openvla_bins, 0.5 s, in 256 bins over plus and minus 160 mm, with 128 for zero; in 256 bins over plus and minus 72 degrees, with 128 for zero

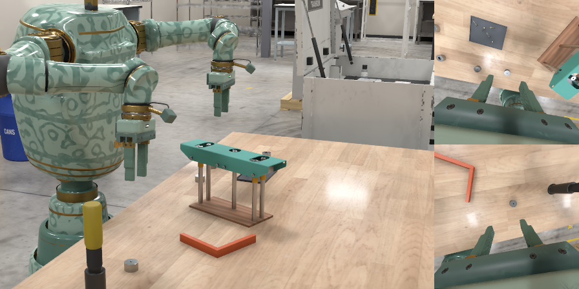R -180 64 1405, -3 99 11, -28 10 -96, 56. L 13 -104 1930, -3 96 27, -34 24 -91, 56. Base. Camera 635, 1 -97 -26

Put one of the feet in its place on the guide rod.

124 203 115 138 150 130 130 100 188 147 128 129 127 130 128 128 128
